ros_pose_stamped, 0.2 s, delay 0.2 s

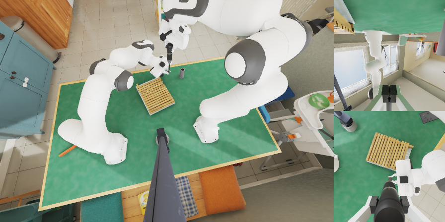R 510 -159 373, -24 34 -91, 82 57 0, 36. L 518 -153 141, -76 -64 -8, 65 -76 0, 3. Camera -105 -11 887, 35 -7 -93, -21 -98 0
right_pose: {position: {x: 0.5103, y: -0.1588, z: 0.3729}, orientation: {x: -0.452, y: -0.866, z: -0.099, w: 0.190}}
right_gripper: {position: 0.0359}
left_pose: {position: {x: 0.5177, y: -0.1531, z: 0.1414}, orientation: {x: 0.690, y: 0.253, z: -0.637, w: 0.233}}
left_gripper: {position: 0.0025}

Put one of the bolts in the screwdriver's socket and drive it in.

right_pose: {position: {x: 0.5095, y: -0.1609, z: 0.3691}, orientation: {x: -0.452, y: -0.866, z: -0.099, w: 0.189}}
right_gripper: {position: 0.0000}
left_pose: {position: {x: 0.5179, y: -0.1530, z: 0.1413}, orientation: {x: 0.690, y: 0.253, z: -0.637, w: 0.233}}
left_gripper: {position: 0.0053}
